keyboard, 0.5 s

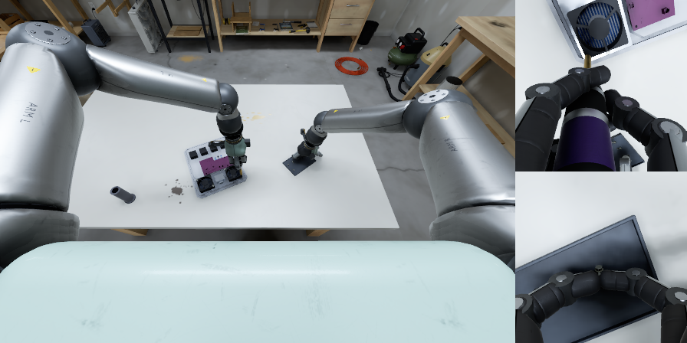R 230 738 508, 0 98 22, 95 -6 29, 0, tips 0 -9 128, 23 97 134, 0 6 131, -23 96 134. L -76 599 401, 3 100 7, 1 -7 100, 24, tips 0 9 144, 23 -1 147, 0 -33 146, -23 10 140. Base. Head 0 60. Camera 746, 0 87 50, 100 0 0

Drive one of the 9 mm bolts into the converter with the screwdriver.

R> a1 r28 index 0 -9 6 ring 0 -11 7 L> f1 x14
